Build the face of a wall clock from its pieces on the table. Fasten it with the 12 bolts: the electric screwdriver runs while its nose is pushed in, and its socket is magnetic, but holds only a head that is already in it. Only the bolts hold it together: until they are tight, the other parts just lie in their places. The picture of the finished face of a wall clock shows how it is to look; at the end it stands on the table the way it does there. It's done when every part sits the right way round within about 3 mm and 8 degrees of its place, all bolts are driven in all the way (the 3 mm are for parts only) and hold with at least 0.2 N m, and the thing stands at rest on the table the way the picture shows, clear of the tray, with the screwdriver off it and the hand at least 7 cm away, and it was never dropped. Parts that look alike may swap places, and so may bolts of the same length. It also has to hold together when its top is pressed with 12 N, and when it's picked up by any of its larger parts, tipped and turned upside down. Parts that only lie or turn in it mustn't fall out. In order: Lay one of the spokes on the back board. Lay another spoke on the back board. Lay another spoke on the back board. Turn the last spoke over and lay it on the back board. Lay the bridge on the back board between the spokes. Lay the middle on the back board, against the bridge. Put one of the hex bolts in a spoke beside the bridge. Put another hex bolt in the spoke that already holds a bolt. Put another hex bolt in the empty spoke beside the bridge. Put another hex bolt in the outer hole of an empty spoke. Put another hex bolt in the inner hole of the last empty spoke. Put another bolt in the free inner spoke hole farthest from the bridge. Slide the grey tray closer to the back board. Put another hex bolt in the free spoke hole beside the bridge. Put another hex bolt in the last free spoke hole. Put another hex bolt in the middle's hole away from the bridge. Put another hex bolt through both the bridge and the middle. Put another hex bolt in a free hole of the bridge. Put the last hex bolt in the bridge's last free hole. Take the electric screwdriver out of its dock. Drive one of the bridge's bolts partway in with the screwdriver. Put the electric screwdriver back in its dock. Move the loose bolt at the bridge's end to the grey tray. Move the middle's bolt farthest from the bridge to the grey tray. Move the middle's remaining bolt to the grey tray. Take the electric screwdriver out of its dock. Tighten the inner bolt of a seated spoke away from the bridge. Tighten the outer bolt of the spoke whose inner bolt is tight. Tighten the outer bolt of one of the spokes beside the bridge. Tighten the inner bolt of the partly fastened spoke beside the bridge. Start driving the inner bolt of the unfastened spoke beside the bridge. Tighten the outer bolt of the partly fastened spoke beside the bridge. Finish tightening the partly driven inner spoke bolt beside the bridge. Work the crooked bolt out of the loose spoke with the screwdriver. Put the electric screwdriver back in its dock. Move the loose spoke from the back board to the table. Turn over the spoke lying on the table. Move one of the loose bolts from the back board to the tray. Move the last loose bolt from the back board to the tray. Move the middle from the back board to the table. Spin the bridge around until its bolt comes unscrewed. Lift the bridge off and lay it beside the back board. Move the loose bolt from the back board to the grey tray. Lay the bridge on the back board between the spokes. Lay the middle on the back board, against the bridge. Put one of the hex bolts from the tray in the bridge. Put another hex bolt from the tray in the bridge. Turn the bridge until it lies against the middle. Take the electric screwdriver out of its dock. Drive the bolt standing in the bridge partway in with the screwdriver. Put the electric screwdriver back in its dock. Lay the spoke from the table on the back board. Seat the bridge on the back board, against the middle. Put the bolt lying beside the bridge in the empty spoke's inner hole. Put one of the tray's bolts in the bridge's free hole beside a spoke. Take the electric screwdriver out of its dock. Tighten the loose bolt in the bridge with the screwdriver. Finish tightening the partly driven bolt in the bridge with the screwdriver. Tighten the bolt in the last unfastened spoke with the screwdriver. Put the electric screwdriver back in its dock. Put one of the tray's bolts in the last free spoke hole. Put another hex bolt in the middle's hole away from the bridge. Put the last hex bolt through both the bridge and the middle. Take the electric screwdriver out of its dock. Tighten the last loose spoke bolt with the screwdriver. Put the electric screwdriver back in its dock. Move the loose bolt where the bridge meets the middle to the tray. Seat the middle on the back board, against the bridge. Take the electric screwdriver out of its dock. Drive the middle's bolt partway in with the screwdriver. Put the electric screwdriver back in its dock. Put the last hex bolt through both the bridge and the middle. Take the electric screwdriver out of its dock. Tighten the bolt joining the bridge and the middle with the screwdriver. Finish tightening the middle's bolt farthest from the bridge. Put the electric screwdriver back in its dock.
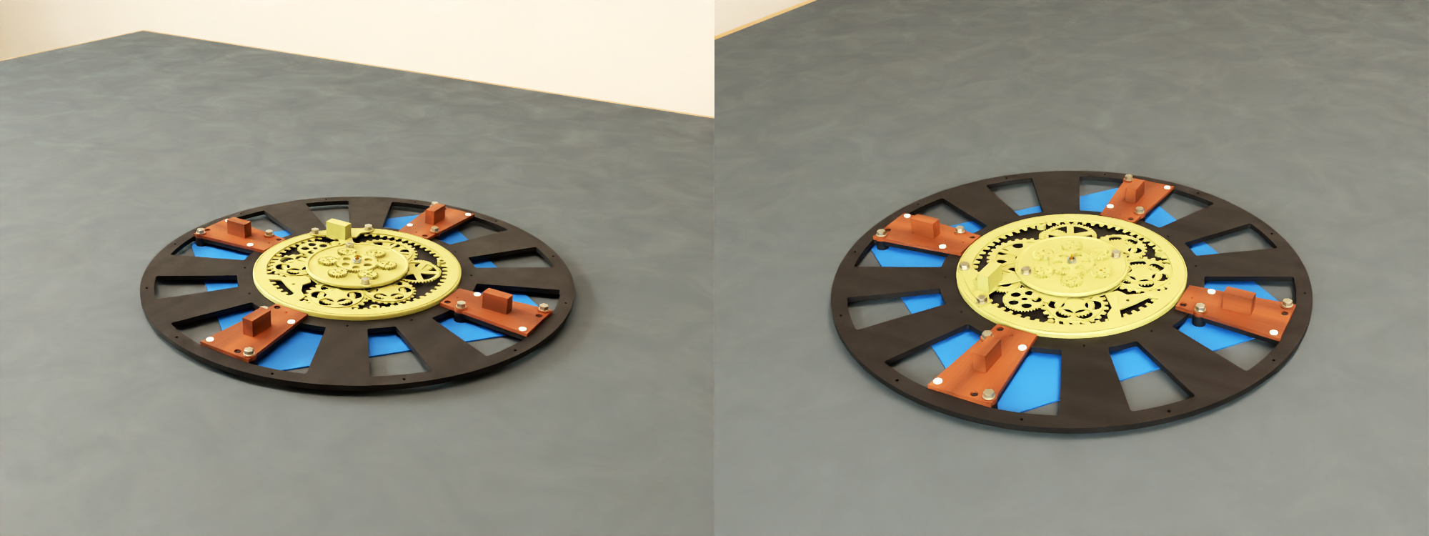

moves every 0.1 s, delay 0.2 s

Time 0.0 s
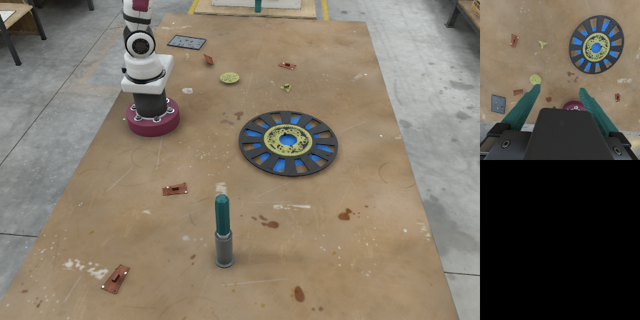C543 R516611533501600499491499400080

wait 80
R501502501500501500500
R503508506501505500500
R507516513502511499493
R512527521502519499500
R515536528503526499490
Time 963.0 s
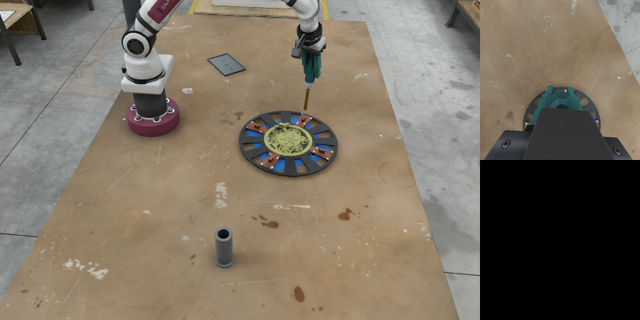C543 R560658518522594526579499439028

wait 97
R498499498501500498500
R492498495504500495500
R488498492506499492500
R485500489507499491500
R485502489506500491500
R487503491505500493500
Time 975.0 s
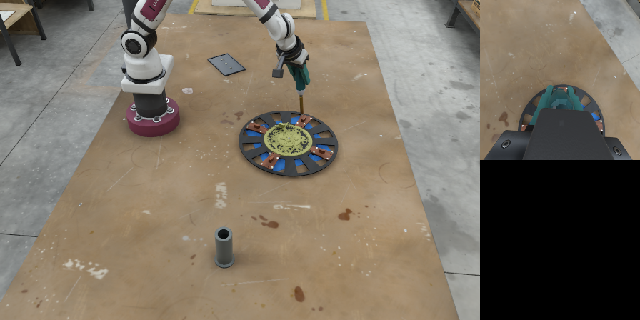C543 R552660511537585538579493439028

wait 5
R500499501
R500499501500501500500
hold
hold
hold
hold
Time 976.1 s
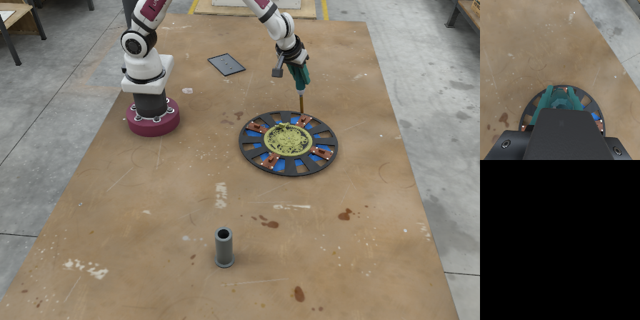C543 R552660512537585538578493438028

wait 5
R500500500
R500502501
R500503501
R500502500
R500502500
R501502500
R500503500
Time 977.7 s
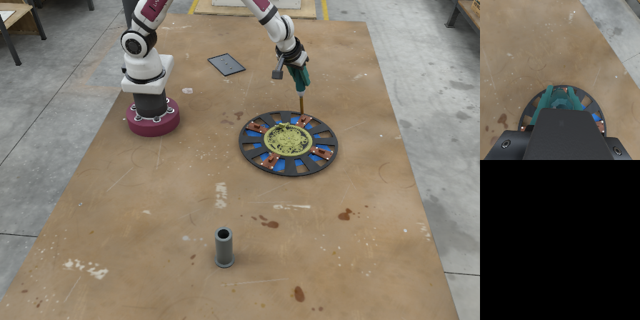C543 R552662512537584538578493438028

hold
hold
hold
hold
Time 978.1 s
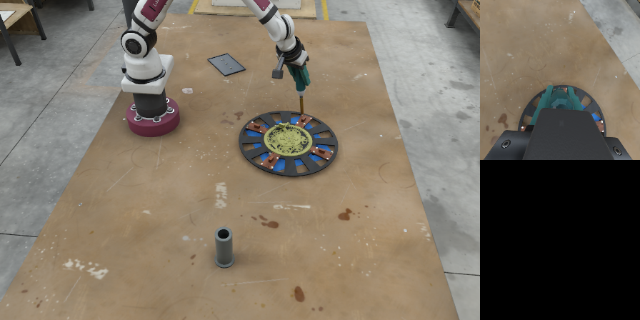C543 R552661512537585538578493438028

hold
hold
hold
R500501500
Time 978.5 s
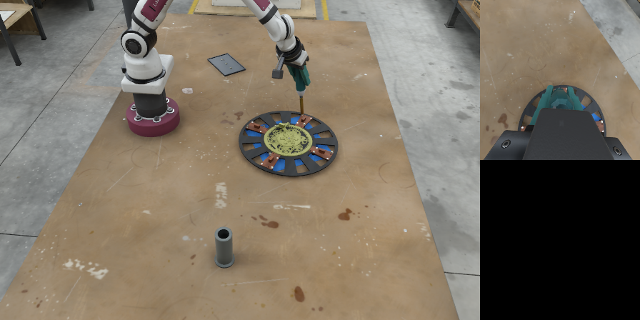C543 R552661512537585538578493438028

R500502500
R501503500
R501504501
R500504501
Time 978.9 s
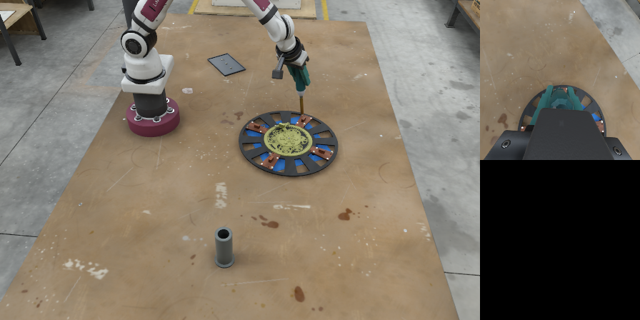C543 R552661512537585538578493438028

R500504500
R501504500
hold
hold
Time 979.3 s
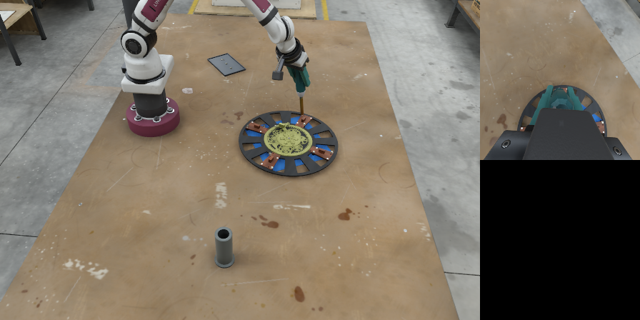C543 R552662512537584538578493438028

hold
hold
hold
hold
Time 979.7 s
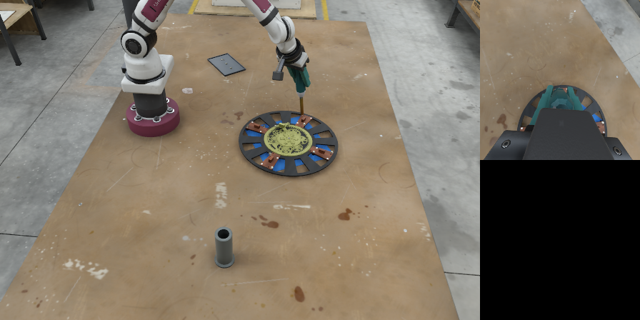C543 R552663512537585538578494438028

hold
hold
hold
hold
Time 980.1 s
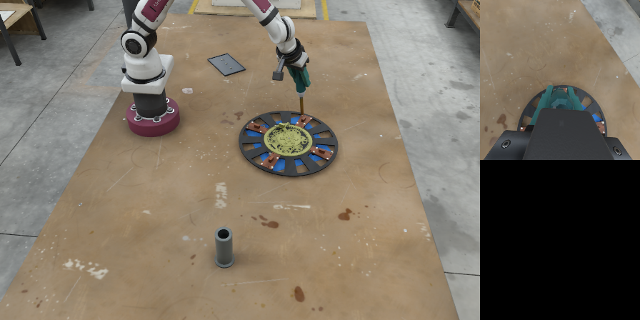C543 R552663512537585538578493438028

hold
R500501500
R499499500500500499500
R501498502499499501500
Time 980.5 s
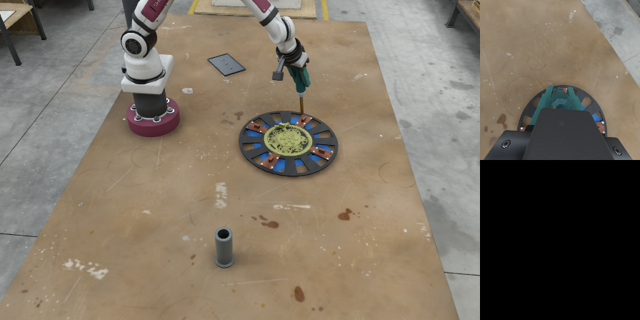C543 R552662512537585538578493438028

R505499504497499504500
R507500505496500506500
R507500504496500506500
R507501504497500505500
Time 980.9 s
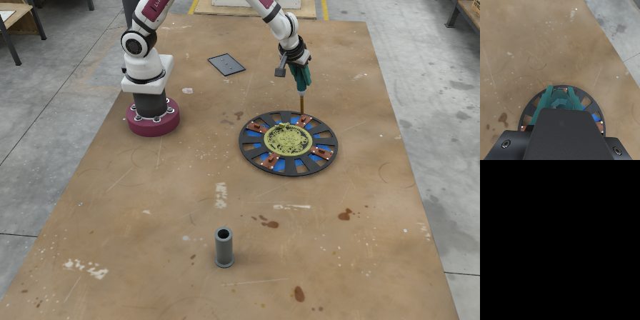C543 R553662513534587536579494439028

R507501504496501505500
R506501505496501506500
R506502505496500506500
R505502503
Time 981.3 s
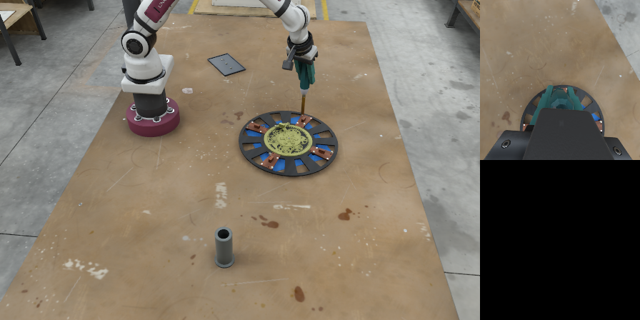C543 R556661515526591531579498439028

R502501502499500501500
hold
R500502500
R500503500
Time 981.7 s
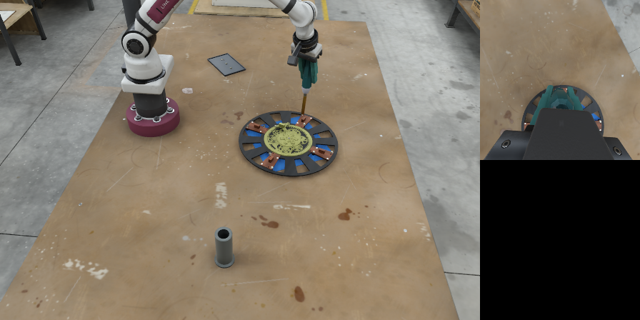C543 R558662516523593528579499439028

R500503500
R500503500
hold
R500503500
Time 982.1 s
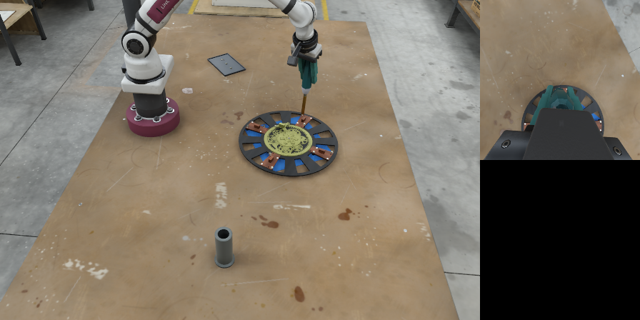C543 R558662516523593528579499439028

hold
hold
R500503500
hold
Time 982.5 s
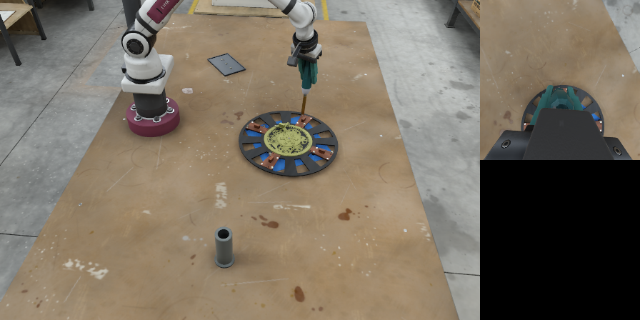C543 R558662516523593528579499439028

hold
R500503500
hold
hold
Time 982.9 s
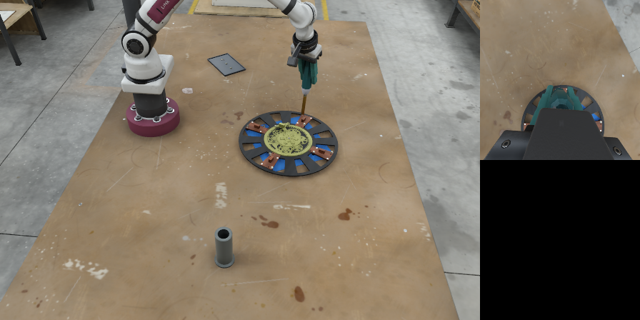C543 R558662516523593528579499439028

hold
hold
hold
hold
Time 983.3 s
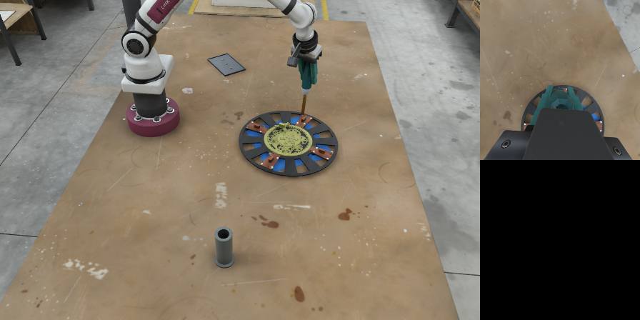C543 R558663516523593528579499439028

hold
hold
R500503500
R500504500
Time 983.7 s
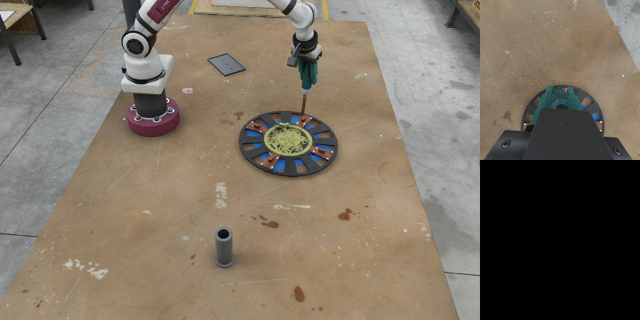C543 R558663516523593528579499439028

hold
hold
hold
R500503500
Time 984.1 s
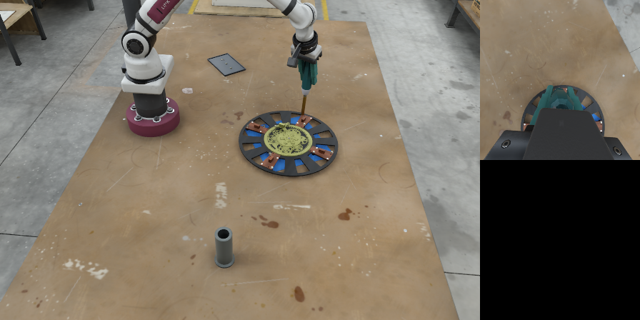C543 R558663516523593528579499439028

hold
hold
R500503500
hold
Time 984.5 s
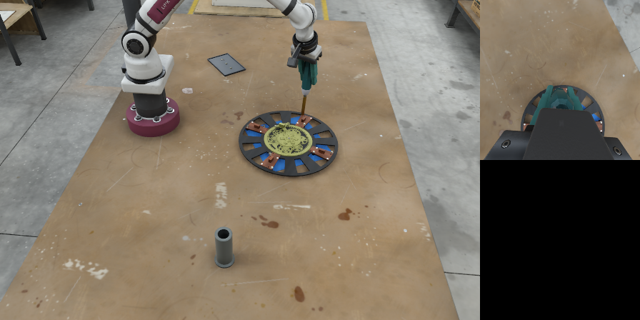C543 R558663516523593528579499439028

hold
R500503500
R500504500
hold
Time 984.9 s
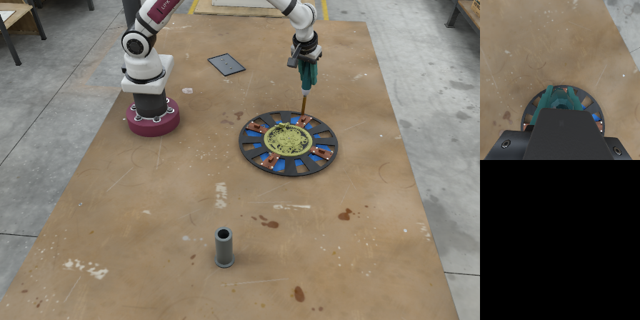C543 R558663516523593528579499439028

hold
hold
hold
hold
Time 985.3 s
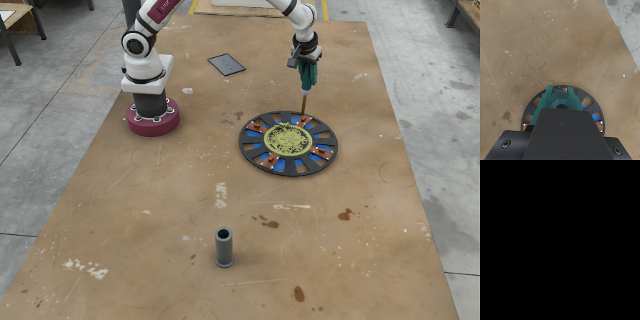C543 R558663516522593528579499439028

hold
R500503500
hold
hold
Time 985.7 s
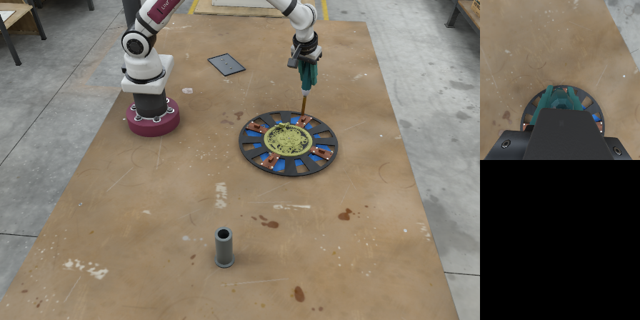C543 R558663516522593528580499440028

hold
hold
hold
hold
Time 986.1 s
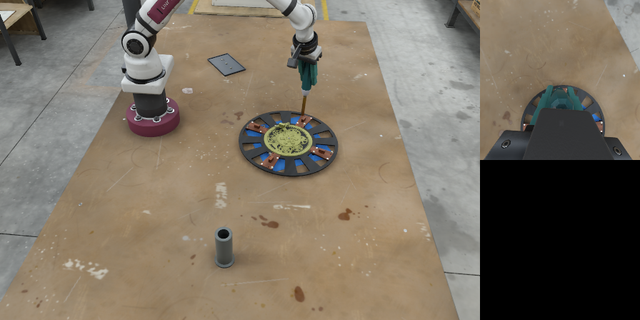C543 R558664516522593528579499439028

hold
hold
hold
hold
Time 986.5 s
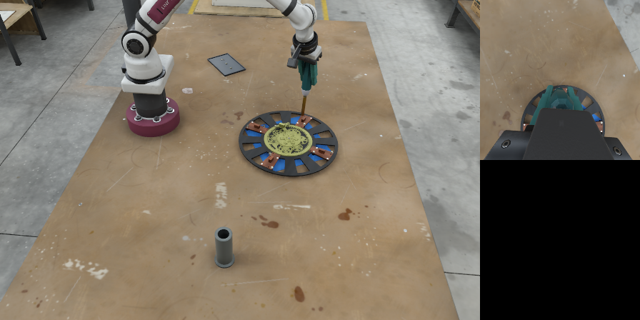C543 R558664516522593528579499439028

hold
hold
hold
hold
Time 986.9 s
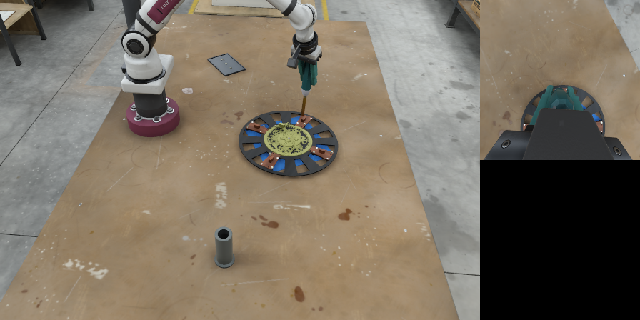C543 R558664516522593528579499439028

hold
hold
hold
hold
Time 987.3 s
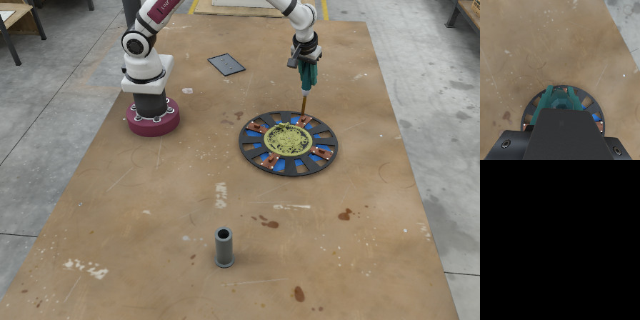C543 R558664516522593528579499439028

hold
hold
hold
hold
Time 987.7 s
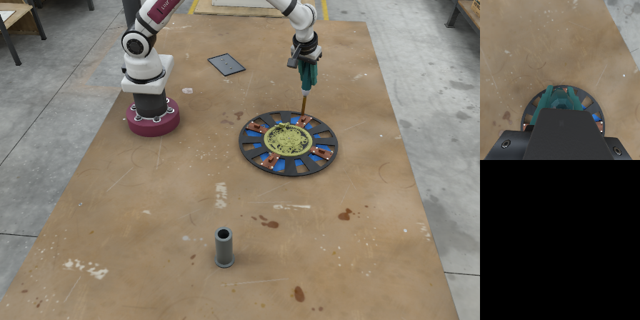C543 R558664516522593528579499439028

R501503498501500500500
R502501494506500501500
R503500488511500502500
R503500484515500502500
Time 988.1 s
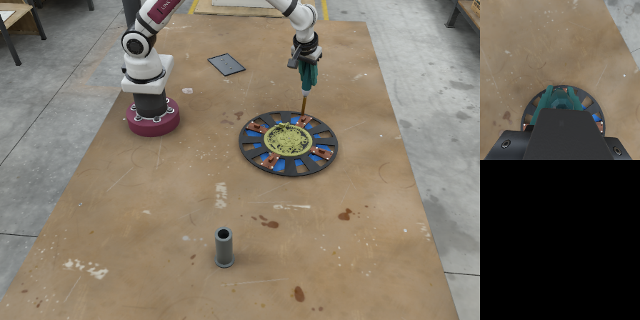C543 R558664515522593530579501439028

R503502482517501502500
R503504480518501503500
R504505481517501503500
R503505484515501502500
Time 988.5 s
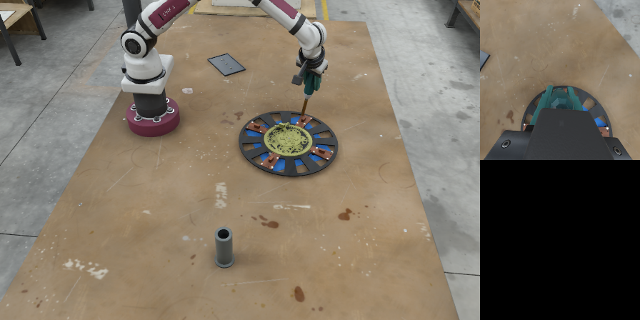C543 R559663508518584550579518442028

R502504488510501501500
R501501492506500500500
R500497497500500500500
R500490502494500499500
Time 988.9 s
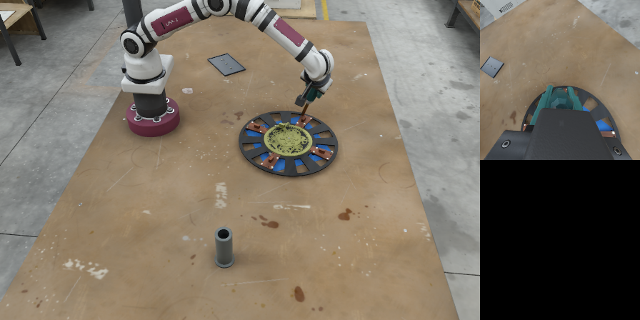C543 R560665502516574565578531446028

R499487505492499498500
R499489504492496497500
R498491503491492496500
R496490504487486494500
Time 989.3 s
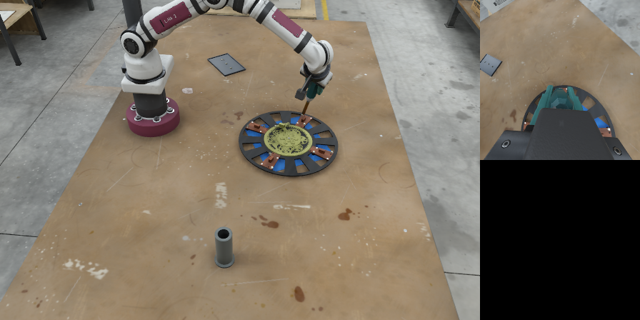C543 R560662502517577561579527445028

R495490505484482493500
R494493505482480494500
R495498505484481495500
R497500504488486497500
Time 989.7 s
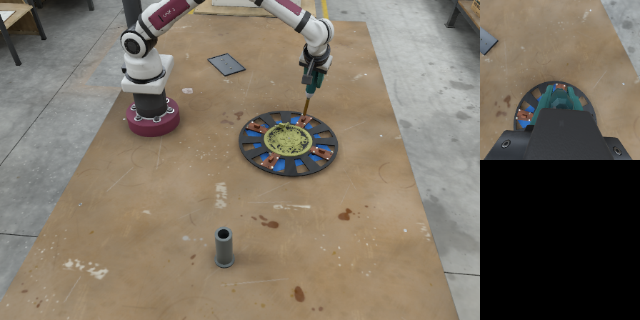C543 R558658505513587547591508459028

R498500502493492499500
R499500501497496500500
hold
hold
